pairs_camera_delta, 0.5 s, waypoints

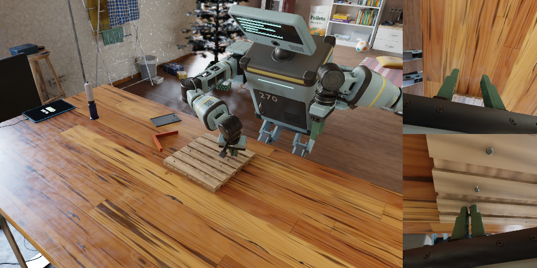R 143 84 1330, 16 54 83, -96 -12 26, 6. L 399 -3 1056, -1 85 53, -63 41 -66, 41. Base. Camera 818, 1 -85 -53

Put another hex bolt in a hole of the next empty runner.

R: position x=+0 y=+4 z=+2 grip=-6 | L: position x=+0 y=+0 z=+0 rotation rx=-0.1 ry=+0.0 rz=+0.0 | base forward=+0 left=+0 turn_left=+0.0
